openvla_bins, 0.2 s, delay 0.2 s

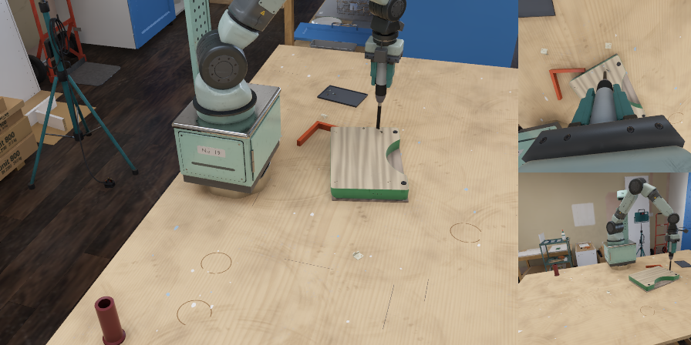R 348 -260 1664, 6 79 60, 91 20 -36, 32. Camera 1749, -5 -81 -58

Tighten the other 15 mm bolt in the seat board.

128 128 128 128 128 128 0
